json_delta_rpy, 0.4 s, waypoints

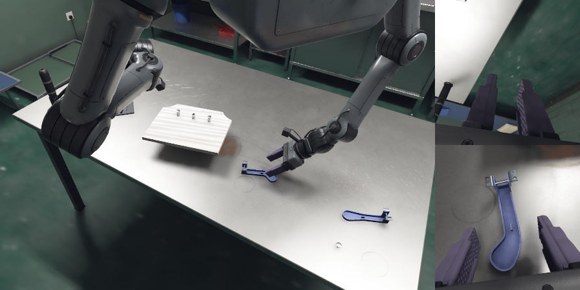R 155 -136 59, 43 57 -70, 80 -60 0, 70. L 386 306 318, 27 33 -91, -76 65 0, 27. Base. Camera -474 406 900, 65 -33 -68, -45 -89 1

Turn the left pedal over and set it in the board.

{"right": {"position": {"x": 23.7, "y": 27.8, "z": -37.4}, "rotation": {"roll": -0.3, "pitch": 0.2, "yaw": 2.8}, "grip": 0.39}, "left": {"position": {"x": 0.2, "y": -0.1, "z": 0.1}}, "base": {"forward": 0.2, "left": 0.2, "turn_left": 0.0}}
